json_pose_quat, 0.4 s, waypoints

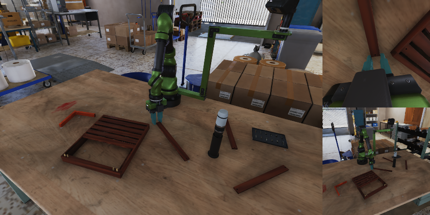R 255 74 32, 2 3 -100, 87 -50 0, 25. Camera 871 459 586, -72 -42 -54, -51 86 1
{"arm": {"position": [0.255, 0.074, 0.032], "rotation": [0.010, -0.865, -0.501, -0.017], "gripper": 0.025}}

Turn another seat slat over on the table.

{"arm": {"position": [0.256, 0.073, 0.014], "rotation": [0.000, -0.865, -0.501, 0.001], "gripper": 0.022}}
